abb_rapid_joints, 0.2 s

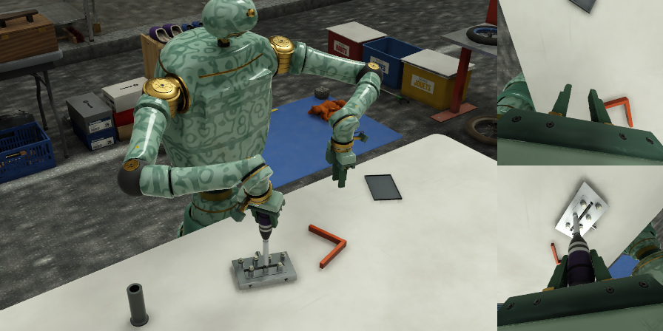R joints 78 52 -69 102 131 -105 -29, 468 -210 202, -12 34 -93, -94 -34 0, 37. L joints 82 44 -90 117 106 -102 -11, 412 172 123, 0 0 -100, 90 -44 0, 32. Torso joints 313. Base. Camera 1303 -1056 1132, -62 58 -54, 69 72 -1
T_ROB_R: MoveAbsJ [78.1,51.8,-69.4,101.5,130.6,-105.3,-29.1], vmax, fine, tool0;
T_ROB_R: g_MoveTo 37.2;
T_ROB_L: MoveAbsJ [81.9,44.3,-90.3,117.3,106.4,-102.5,-10.6], vmax, fine, tool0;
T_ROB_L: g_MoveTo 32.3;
Set_torso [312.6];
Set_base [0.0,0.0,0.0];

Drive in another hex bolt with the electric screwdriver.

T_ROB_R: MoveAbsJ [78.4,51.8,-69.8,101.9,130.2,-105.7,-28.4], vmax, fine, tool0;
T_ROB_R: g_MoveTo 27.3;
Set_base [-0.1,0.0,0.0];
